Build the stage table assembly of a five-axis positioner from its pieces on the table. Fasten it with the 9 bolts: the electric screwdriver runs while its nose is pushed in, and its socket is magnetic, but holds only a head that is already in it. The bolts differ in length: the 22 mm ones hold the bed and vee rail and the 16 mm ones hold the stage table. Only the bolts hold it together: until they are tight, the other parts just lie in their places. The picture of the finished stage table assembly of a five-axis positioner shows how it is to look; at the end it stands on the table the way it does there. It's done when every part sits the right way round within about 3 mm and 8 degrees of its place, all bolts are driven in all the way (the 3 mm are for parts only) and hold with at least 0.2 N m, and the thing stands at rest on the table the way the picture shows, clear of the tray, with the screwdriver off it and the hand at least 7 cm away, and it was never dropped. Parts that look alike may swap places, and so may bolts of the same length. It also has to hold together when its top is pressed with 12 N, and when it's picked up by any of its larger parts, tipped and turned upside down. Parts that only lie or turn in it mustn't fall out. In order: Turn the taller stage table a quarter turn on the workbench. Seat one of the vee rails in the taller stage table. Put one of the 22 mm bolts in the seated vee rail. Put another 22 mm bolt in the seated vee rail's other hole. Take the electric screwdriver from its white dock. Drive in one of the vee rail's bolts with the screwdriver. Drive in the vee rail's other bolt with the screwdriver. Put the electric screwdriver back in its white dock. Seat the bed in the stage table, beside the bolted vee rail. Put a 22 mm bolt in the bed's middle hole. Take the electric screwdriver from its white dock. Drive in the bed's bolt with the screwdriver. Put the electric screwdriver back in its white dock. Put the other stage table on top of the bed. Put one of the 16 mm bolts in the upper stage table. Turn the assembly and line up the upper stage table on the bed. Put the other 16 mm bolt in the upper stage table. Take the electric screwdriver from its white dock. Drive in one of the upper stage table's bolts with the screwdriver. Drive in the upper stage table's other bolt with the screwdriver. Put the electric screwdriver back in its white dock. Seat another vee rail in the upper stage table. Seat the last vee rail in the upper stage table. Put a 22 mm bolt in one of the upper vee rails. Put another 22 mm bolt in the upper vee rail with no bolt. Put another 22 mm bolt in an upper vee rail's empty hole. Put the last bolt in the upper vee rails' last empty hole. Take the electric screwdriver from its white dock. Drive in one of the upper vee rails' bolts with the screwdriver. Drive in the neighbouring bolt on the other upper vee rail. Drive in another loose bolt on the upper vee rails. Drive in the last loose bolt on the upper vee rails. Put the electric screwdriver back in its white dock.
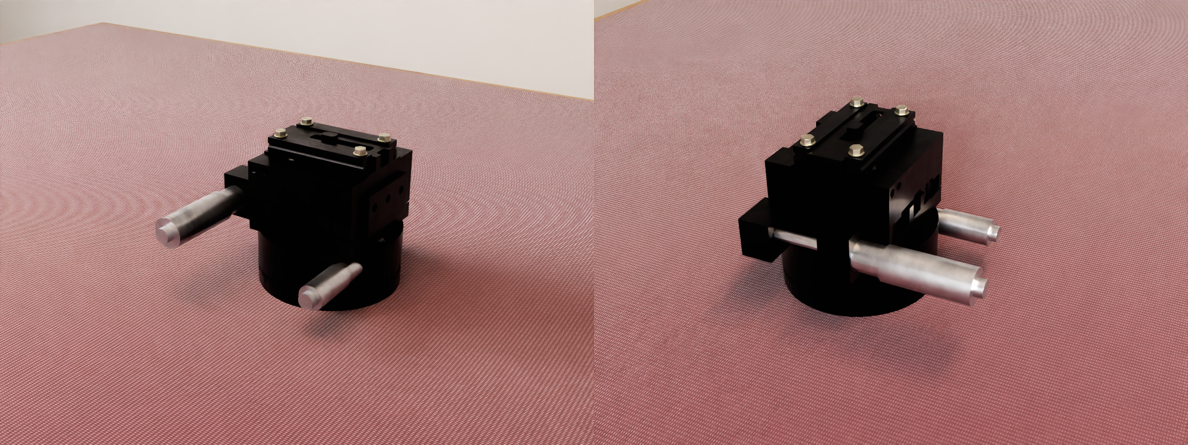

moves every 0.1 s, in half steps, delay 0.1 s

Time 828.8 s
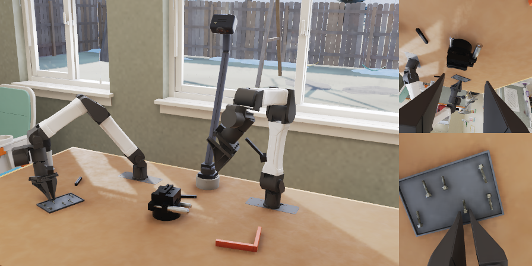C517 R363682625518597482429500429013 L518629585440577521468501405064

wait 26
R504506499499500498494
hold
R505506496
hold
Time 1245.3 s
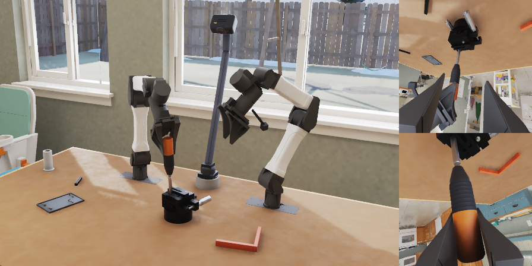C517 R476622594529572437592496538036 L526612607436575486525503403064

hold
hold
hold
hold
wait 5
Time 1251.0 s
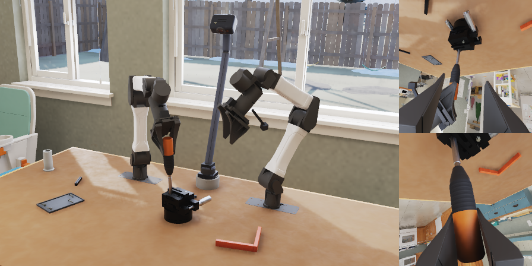C517 R476622594529572437592496538036 L526612607436575486525503403064

hold
hold
hold
hold
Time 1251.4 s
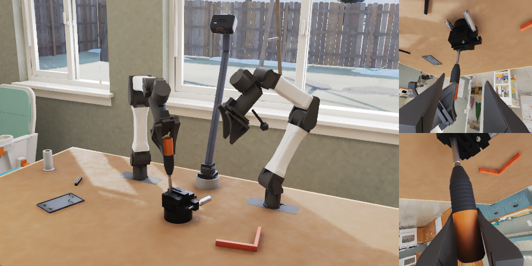C517 R476622594529572437592496538036 L526612607436575486525503403064

R477572555536500516500
R477584568540498521500
R475598581544498526500
R474608594547496530500
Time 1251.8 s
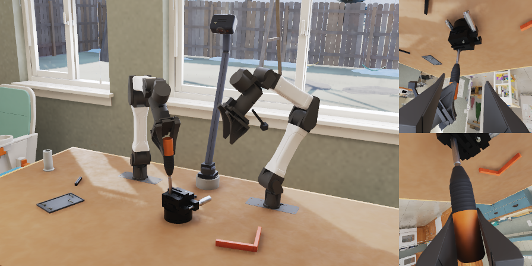C517 R476623595529572437592497538036 L526612607436575486525503403064

R472614599550496533500
R468616595
R465616592557498529500
hold
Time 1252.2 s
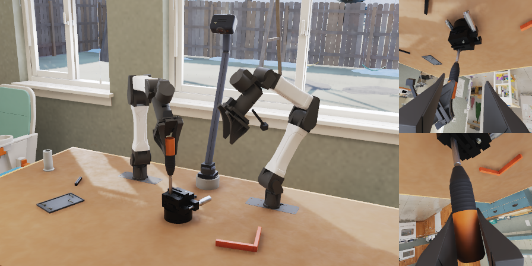C517 R477623597527570434592501539036 L526612607436575486525503403064

hold
hold
R463614591
R463616591
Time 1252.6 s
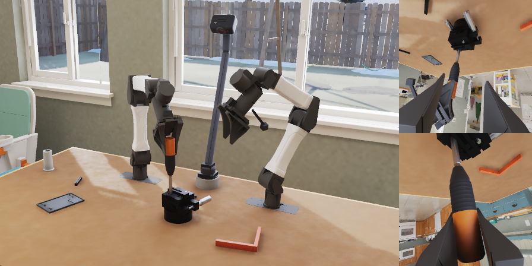C517 R478624597527570434592501539036 L526612607436575486525503403064

hold
hold
hold
hold
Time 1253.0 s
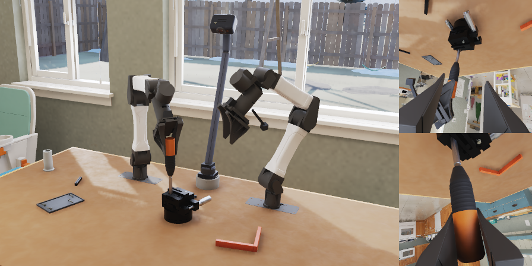C517 R478624597527570434592501539036 L526612607436575486525503403064

hold
hold
R462616589
hold
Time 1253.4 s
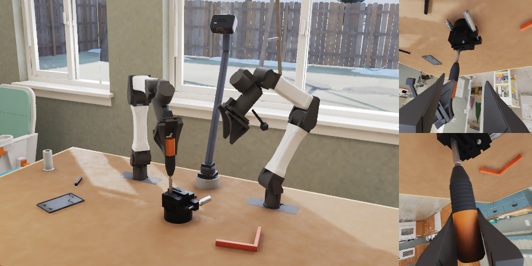C517 R477624597527570434592501539036 L526612607436575486525503403064

R465614590
R465614590
hold
R463614591
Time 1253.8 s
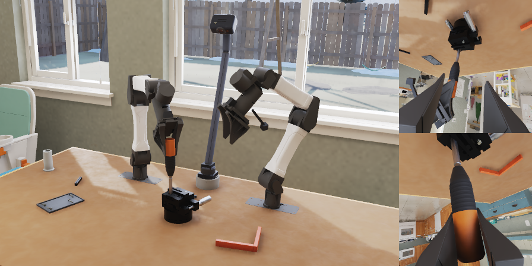C517 R478624597527570434592501539036 L526612607436575486525503403064

hold
hold
R463616591
hold
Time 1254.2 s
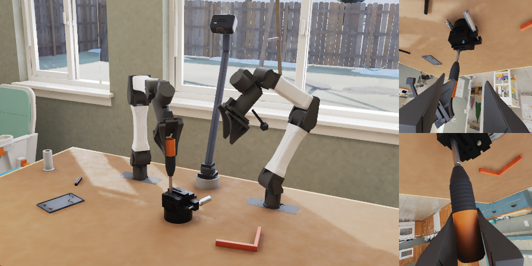C517 R478624597528570434591502540036 L526612607436575486525503403064

hold
hold
hold
hold
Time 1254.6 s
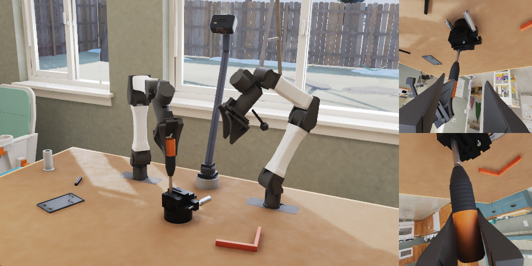C517 R478624597528570434591502540036 L526612607436575486525503403064

hold
hold
R463618591
hold
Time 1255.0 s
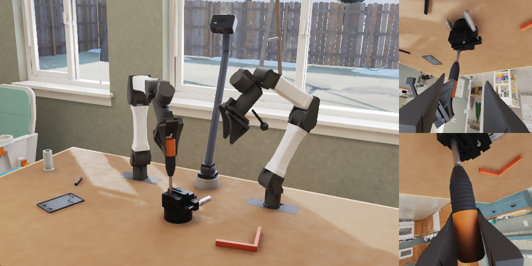C517 R478624597528570434591502540036 L526612607436575486525503403064

hold
R462620589
hold
hold
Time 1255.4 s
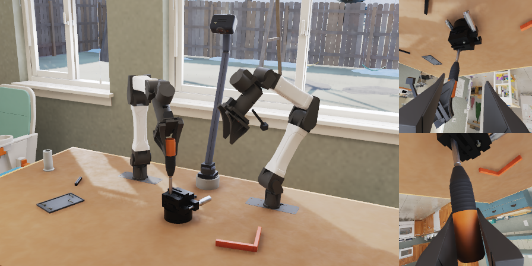C517 R478624597528570434592502540036 L526612607436575486525503403064

hold
hold
hold
hold
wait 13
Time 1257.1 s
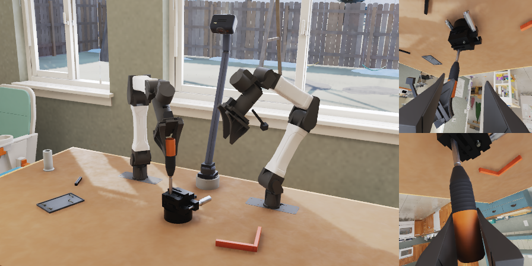C517 R478624597528570434592502540036 L526612607436575486525503403064

hold
hold
hold
hold
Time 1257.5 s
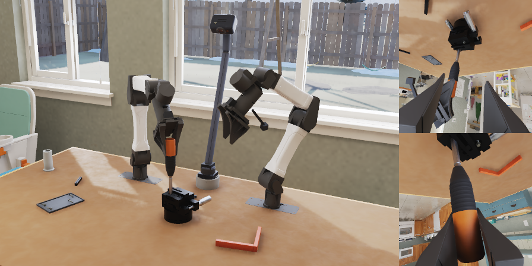C517 R478624597528570434592502540036 L526612607436575486525503403064

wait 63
R467604577553502524500
R473584563543502518500
R479564548534500515500
R488544535524500511500
R494522521515500508500
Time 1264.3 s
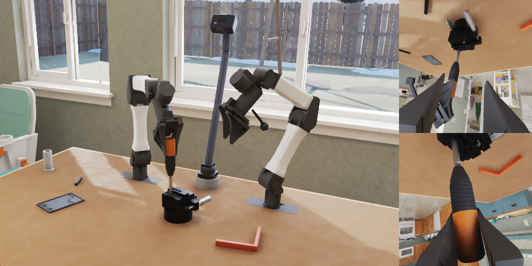C517 R478623597528569433592502540036 L526612607436575486525503403064

R496500507505500503500
R500478494496500499500
R505452484486500496500
R509436481483500493500
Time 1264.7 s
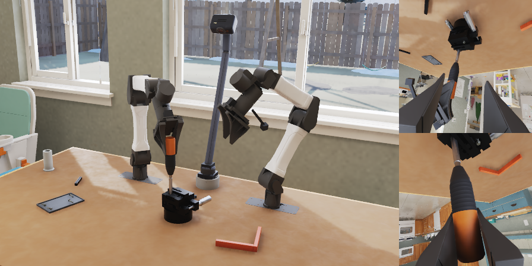C517 R477622596527568432592502539036 L526612607436575486525503403064

R509424483
R517414487481498493500
R528404489479494494500
R545406488477490494500
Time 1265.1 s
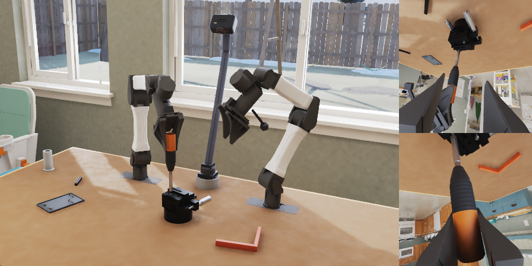C517 R478617596527569433592503540036 L526612607436575486525503403064

R564416491477488494500
R567440492478488496500
R561462494480488496500
R548476494
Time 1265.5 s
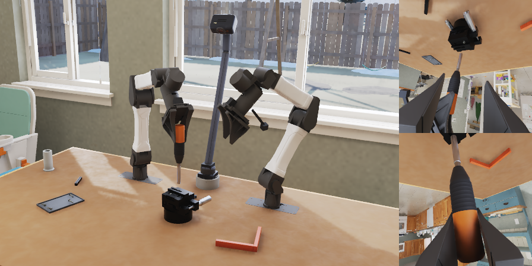C517 R487611597531567432589506546036 L526612607436575486525503403064

R540476488481494493500
R531476486
hold
R514464483483498491500
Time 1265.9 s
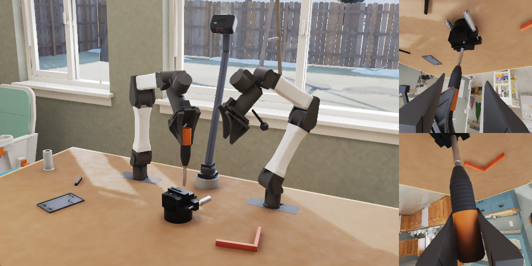C517 R491614598532567433587507549036 L526612607436575486525503403064

hold
hold
hold
hold
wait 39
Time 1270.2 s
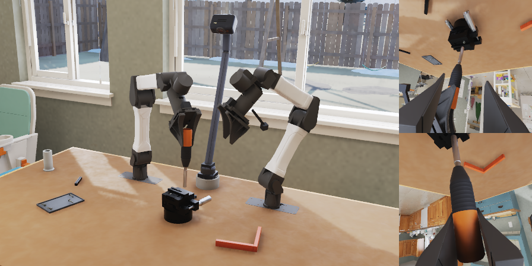C517 R492615598532567433587508550036 L526612607436575486525503403064

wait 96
R512456484
R515460487482498489500
R517464488
R517466488
R517466488482498489500
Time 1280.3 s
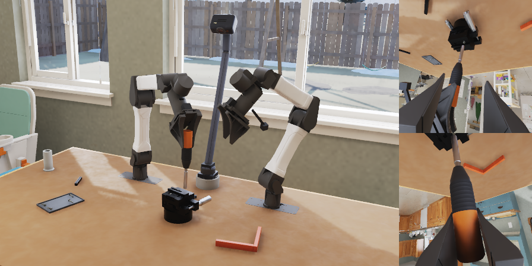C517 R492616598533567434586508550036 L526612607436575486525503403064

R513464488482498489500
R510464486
R512466484484500490500
R512468484
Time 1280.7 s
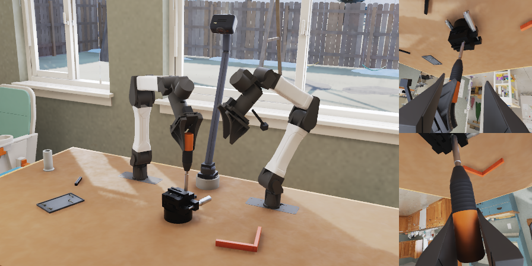C517 R493619599533568434586508551036 L526612607436575486525503403064

R511466482484500490500
R511468482487500491500
R512470486489500493500
R511472488
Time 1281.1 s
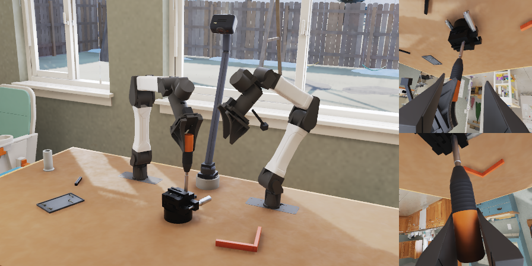C517 R493620598533568434586508551036 L526612607436575486525503403064

hold
hold
hold
hold
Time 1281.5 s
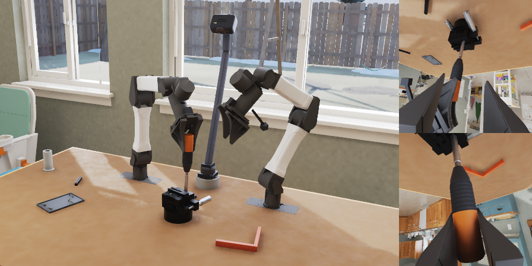C517 R493620598533568434586508551036 L526612607436575486525503403064

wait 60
R508470485
R507462481
R508456477489502493500
R507454475
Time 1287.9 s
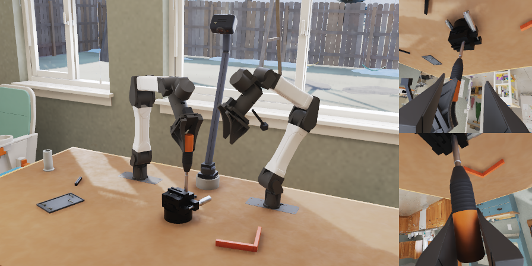C517 R493620598532568435586508551036 L526612607436575486525503403064

R505454475
R504454480484502490500
R507454481
R507458481
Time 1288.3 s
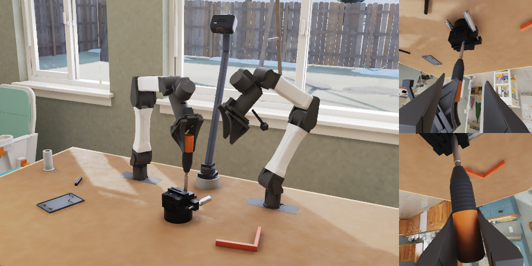C517 R493620597531570436586508550036 L526612607436575486525503403064

R506462479
R509466481487500491500
R509470483
R504472486489502493500
R503476489490502495500
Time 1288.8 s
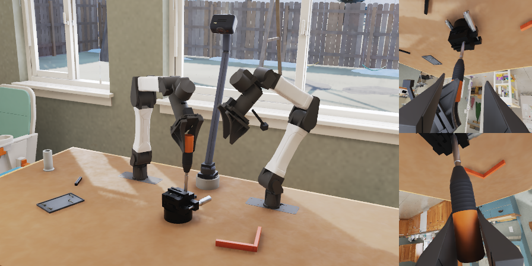C517 R493620597531570436586507550036 L526612607436575486525503403064

R509474487488500493500
R510474486
R504474486490502495500
R500474492
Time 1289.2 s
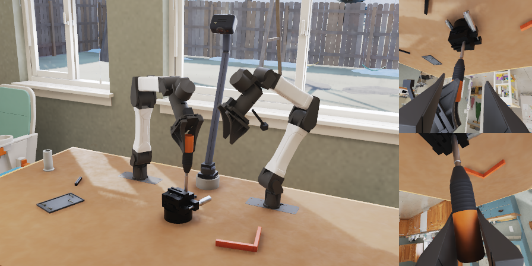C517 R493620597532570436586507550036 L526612607436575486525503403064

R509470489488498493500
R515468487
R505470490488500495500
R501470491490502495500
R509468489488500493500
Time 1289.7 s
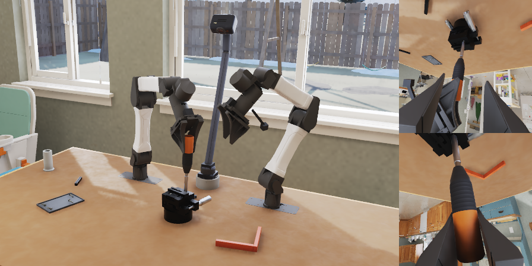C517 R493620597531571436586507551036 L526612607436575486525503403064

R515468489
R506470492
R500470494490500495500
R501470489490502495500
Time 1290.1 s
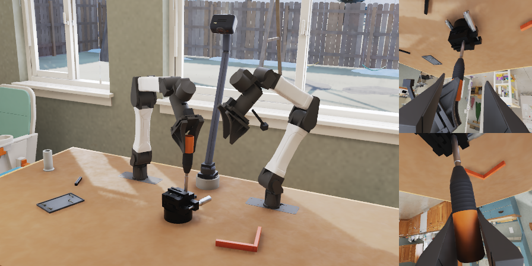C517 R493620597531570436586508550036 L526612607436575486525503403064

R506470486488500493500
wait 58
R501480491492500494500
R496502501501500498500
R489524512509500503500
R480546525519500507500
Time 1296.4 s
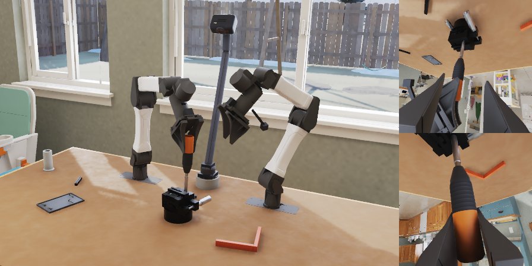C517 R493620597531571437586507550036 L526612607436575486525503403064

R471566536526500511500
R463582549534500515500
R458600561544500520500
R452620575554500525500
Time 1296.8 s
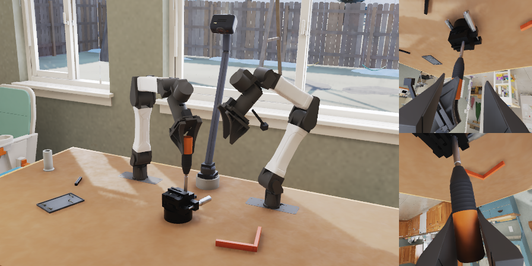C517 R492621597533570437586505551036 L526612607436575486525503403064

R448628585559500528500
R452628584559500530500
hold
hold
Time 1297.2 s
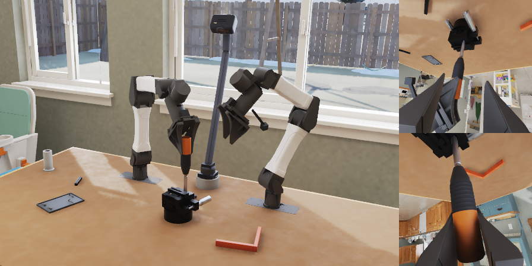C517 R491623597534570438586503551036 L526612607436575486525503403064

R452626582
R452626584
hold
R454626583
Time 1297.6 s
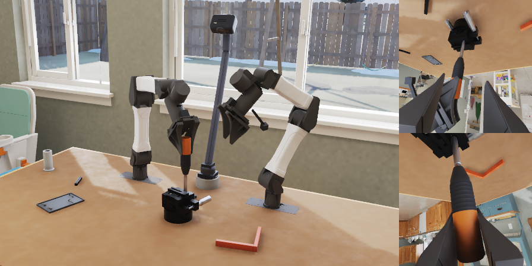C517 R491623597535570438586503551036 L526612607436575486525503403064

hold
R454626583
hold
hold
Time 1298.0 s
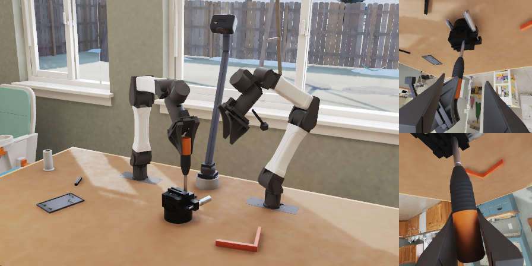C517 R491623598535570438586503551036 L526612607436575486525503403064

R454626583
hold
hold
hold
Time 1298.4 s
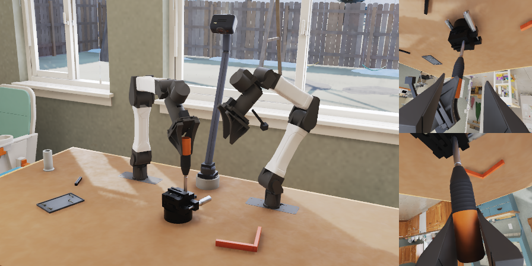C517 R491623598535570438586503551036 L526612607436575486525503403064

R454626583
hold
R454626583
hold
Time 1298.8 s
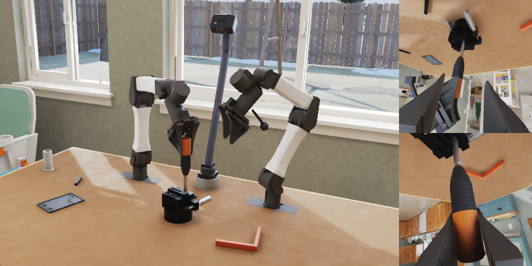C517 R491623597535570438586503551036 L526612607436575486525503403064

hold
R454626583
hold
hold
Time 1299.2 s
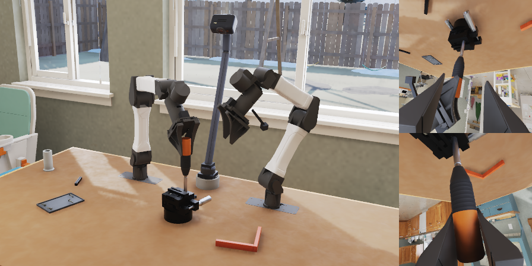C517 R491623597534570438586503551036 L526612607436575486525503403064

hold
R452626584
hold
hold
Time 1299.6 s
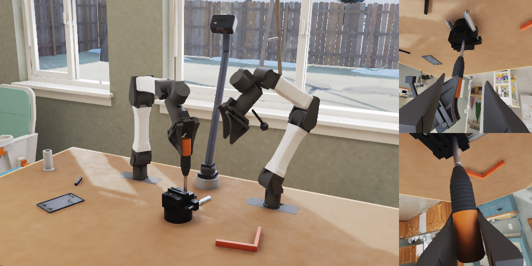C517 R491624597535570438586503551036 L526612607436575486525503403064

R454626583
hold
R452626584
hold
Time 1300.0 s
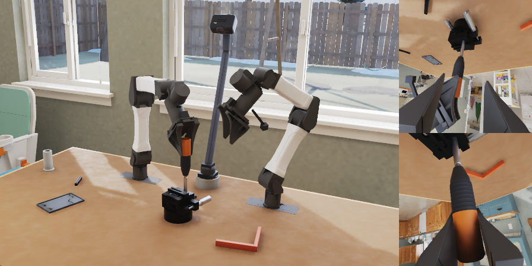C517 R491624597535570438586503551036 L526612607436575486525503403064

hold
hold
hold
hold
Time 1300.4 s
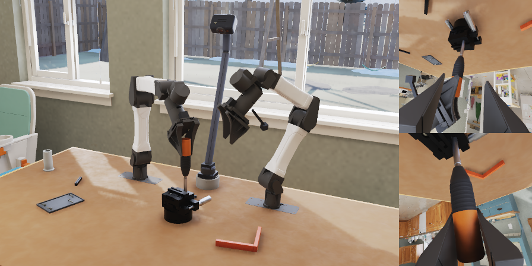C517 R491624597535570438586503551036 L526612607436575486525503403064

R454626583
hold
hold
hold
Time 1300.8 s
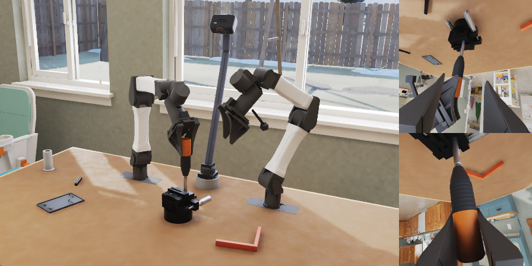C517 R491624598535570438586503552036 L526612607436575486525503403064

hold
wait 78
R459612571552502528500
R467592556543502525500
R477570542533502519500
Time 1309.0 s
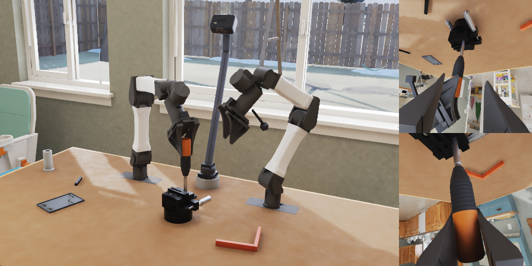C517 R491624597535570438586503551036 L526612607436575486525503403064

R482548531525502513500
R490528516515502508500
R497506503506500505500
R501482491496500499500
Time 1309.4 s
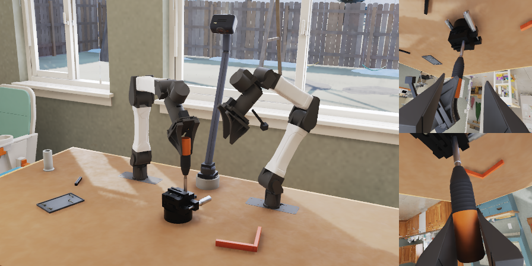C517 R491622597535569437586503551036 L526612607436575486525503403064

R512454484488500493500
R511436480484500490500
R506424479
R494412487480502489500
